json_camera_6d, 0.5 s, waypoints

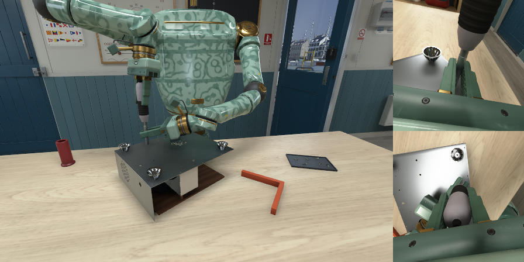R -170 -94 569, -12 97 22, -71 -24 66, 31. L -171 9 610, -96 22 14, 6 -35 93, 10. Base. Camera 364, -1 -94 -35
{"right": {"position": [-0.170, -0.094, 0.569], "rotation": [-0.692, 0.079, -0.718, -0.712, -0.240, 0.660], "gripper": 0.031}, "left": {"position": [-0.171, 0.009, 0.610], "rotation": [-0.256, -0.910, -0.325, 0.057, -0.350, 0.935], "gripper": 0.010}, "base": [0.000, 0.000, 0.000]}

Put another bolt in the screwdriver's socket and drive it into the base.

{"right": {"position": [-0.170, -0.095, 0.569], "rotation": [-0.692, 0.076, -0.718, -0.712, -0.238, 0.661], "gripper": 0.021}, "left": {"position": [-0.171, 0.014, 0.613], "rotation": [-0.265, -0.908, -0.326, 0.059, -0.352, 0.934], "gripper": 0.000}, "base": [0.000, 0.000, 0.000]}
